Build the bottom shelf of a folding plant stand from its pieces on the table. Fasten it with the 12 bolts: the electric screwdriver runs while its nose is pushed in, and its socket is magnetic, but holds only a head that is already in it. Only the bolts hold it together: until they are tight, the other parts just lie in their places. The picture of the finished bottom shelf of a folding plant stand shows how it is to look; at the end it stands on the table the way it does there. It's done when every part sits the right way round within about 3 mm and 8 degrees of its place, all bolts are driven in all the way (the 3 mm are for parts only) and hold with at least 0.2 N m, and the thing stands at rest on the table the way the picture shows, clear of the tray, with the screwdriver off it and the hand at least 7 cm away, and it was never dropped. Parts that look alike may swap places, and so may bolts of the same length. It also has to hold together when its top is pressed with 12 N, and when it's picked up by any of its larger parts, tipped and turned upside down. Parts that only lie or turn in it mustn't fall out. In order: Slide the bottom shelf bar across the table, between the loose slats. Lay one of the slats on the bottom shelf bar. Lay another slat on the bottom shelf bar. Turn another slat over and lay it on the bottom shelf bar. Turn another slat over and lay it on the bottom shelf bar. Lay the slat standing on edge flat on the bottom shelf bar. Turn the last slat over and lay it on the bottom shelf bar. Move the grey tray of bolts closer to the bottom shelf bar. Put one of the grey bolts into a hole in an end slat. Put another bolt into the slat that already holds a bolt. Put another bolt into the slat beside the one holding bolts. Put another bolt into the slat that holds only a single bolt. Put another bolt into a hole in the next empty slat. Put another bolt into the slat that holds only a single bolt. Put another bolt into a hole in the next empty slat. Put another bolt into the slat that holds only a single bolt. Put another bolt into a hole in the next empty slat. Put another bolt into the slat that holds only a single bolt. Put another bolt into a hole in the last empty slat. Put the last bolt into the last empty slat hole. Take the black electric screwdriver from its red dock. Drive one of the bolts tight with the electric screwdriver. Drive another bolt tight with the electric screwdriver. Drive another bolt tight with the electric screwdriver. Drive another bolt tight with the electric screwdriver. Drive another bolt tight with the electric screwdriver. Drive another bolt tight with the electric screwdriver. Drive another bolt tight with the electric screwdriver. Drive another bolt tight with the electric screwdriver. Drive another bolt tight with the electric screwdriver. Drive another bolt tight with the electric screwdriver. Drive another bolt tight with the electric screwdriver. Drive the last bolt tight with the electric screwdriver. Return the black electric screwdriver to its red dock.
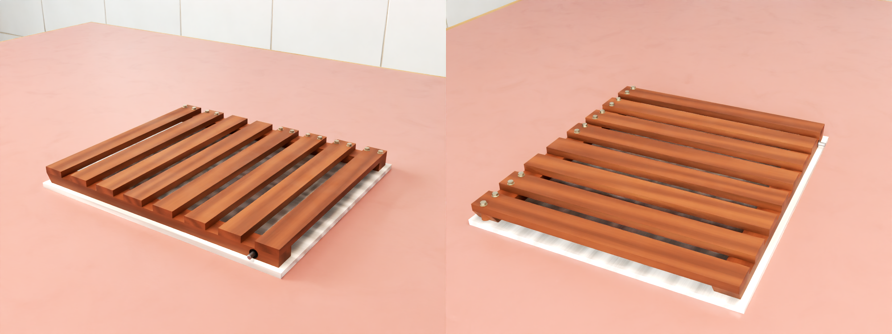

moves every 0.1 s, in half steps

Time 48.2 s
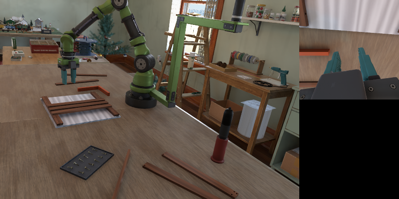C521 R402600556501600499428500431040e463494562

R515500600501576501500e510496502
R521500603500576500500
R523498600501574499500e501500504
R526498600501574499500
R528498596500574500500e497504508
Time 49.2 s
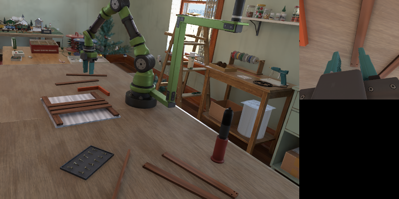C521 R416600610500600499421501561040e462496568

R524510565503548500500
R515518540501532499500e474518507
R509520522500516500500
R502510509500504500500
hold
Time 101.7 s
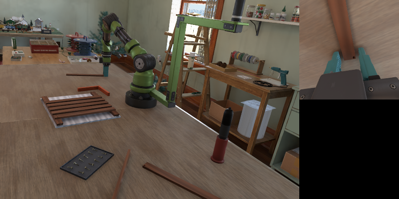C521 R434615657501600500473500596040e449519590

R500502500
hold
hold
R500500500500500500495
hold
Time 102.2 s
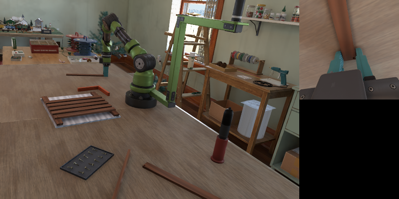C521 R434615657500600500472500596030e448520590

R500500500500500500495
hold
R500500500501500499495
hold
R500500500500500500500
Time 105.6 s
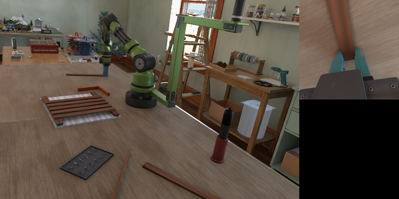C521 R434615657501600501472500596025e447520589

R500472500e498492489
R499448499500498500500e491488476
R492426491502492496500
R485416481503482489500
R476414471507470480500
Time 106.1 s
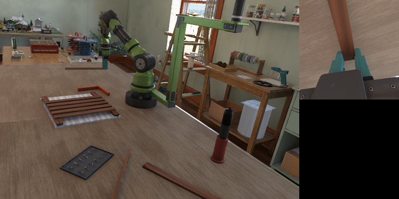C521 R433602655503600502468499595025e447515582

R471418462510460475500e488472433
R467420455514454471500
R465420453517454471500
R465422453521456473500
R465424453525458471500
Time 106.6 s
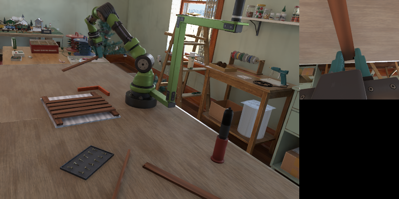C521 R424578642524594524431499572025e446506562

R465424453531458469500
R464426452537460469500
R463426450542462472500e512492397
R460430450548462473500
R459436448554464473500
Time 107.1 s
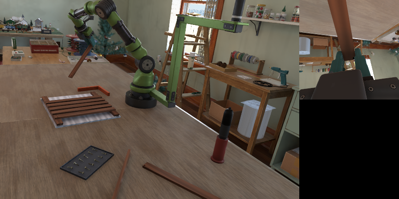C521 R414557629529569566409500541025e450503535

R459444448559466476500
R457454450563470480500
R457466450566472483500
R460476450567476485500
R461486451568478489500
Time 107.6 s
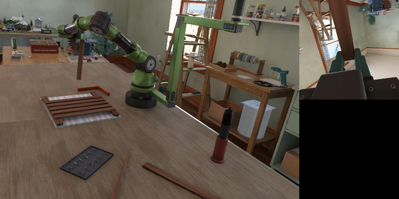C521 R403546615514513598401501514025e449520505

R463494453570480493500e476668417
R464506454565482495500
R472530458548486497500
R483548467531492499500
R492548480
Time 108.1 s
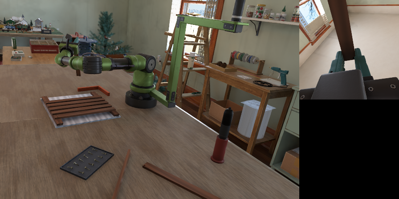C521 R395551603499463593400501499025e446559491

R497540484500500500500
R498528477483500499500
R500522465467500500500
R501528453452500501500
R501532442442500501500
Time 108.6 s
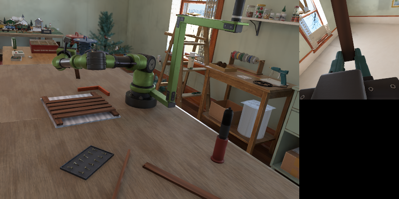C521 R395558595499481598400501499026e452548488

R500534438438500500500
R499536436436500501500
R497540438436500501500
R499544439438500500500
R499548442438500500500
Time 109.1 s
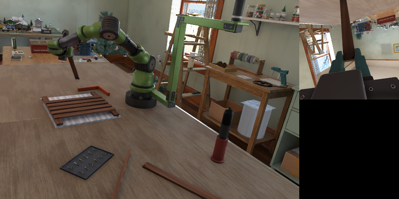C521 R395569578499538592400501498026e462517496

R500552443436500501500
R500556446436500501500e508442563
R501560448438500500500
R499564452438500500500
R498566456441500500500
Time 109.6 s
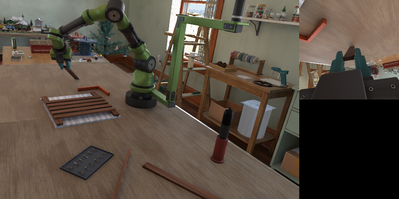C521 R395585563499583556400501498026e463502513

R500570462443500500500
R502574466445500502500
R500574473450500502500
R501574480457500501500
R502570487467500500500
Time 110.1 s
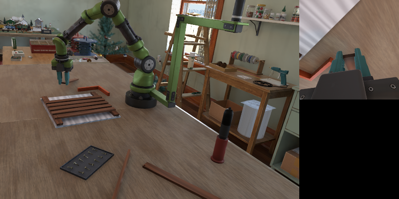C521 R395604554500599512400500498026e455500529

R502560493479500500500
R502548496489500499500e473520511
R500534497493500501500
R501516499
hold
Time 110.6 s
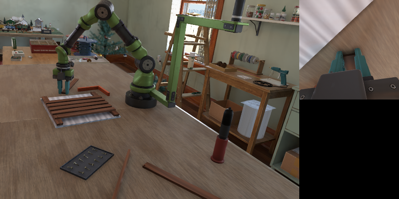C521 R396615553499600500400499498026e449504533

R500500500499502499500
hold
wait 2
R501502501500500500515
hold
hold
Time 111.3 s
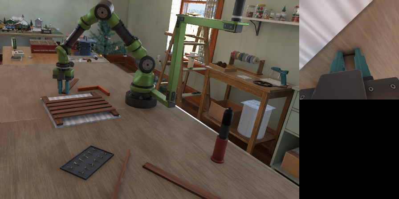C521 R396615553500600500400500498025e449504533

hold
hold
hold
R500496500
R500486508
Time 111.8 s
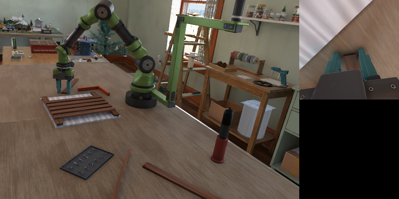C521 R396615553500600500400500498040e449504534

R499480523
R498484537
R501492545
R501496540
R500498530
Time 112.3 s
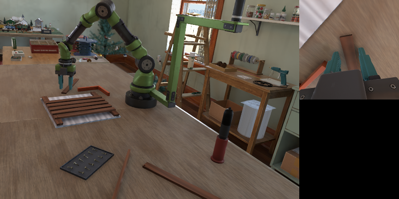C521 R395612563500600500400500498040e449503538

R499498517
hold
R500500500
hold
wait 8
R499504499
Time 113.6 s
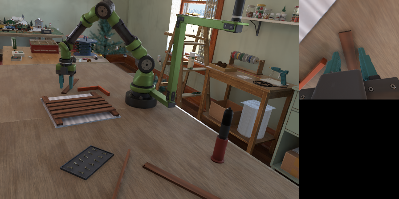C521 R395612564500600500400500498040e449503539

R499508499
R500512497
R500512497
R500510500
R500508500
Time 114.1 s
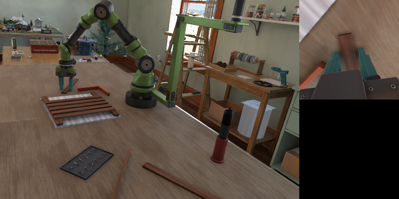C521 R395614564500600500400500498040e447504539

hold
R500504500501500501460
hold
hold
hold
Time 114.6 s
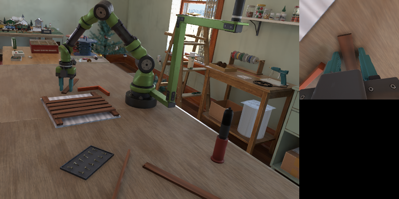C521 R395615564499600500400499498037e447504539

hold
hold
hold
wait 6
Re509488554
hold
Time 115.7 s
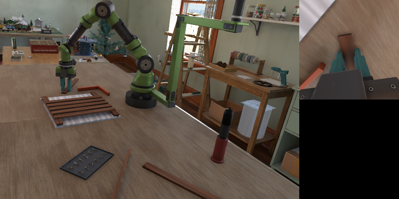C521 R395615564499600501400499498025e448503543

hold
hold
R500498500
R501480499
R502458496500498500500
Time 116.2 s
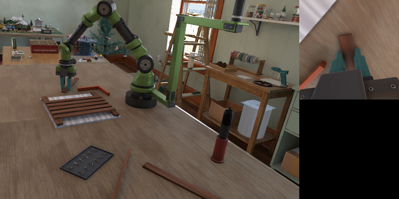C521 R395612564499600500400499498025e449502546

R511446476500484500500
R522444453500468500500
R534460431501456499500
R541482417500446497500
R545494410499442499500
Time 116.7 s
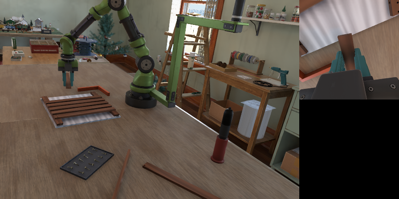C521 R404602547499600500408500462025e461494543

R545498410500442500500
R547498412500442500500
R550498412500442500500
R552498415500440500500
R558498418500438500500
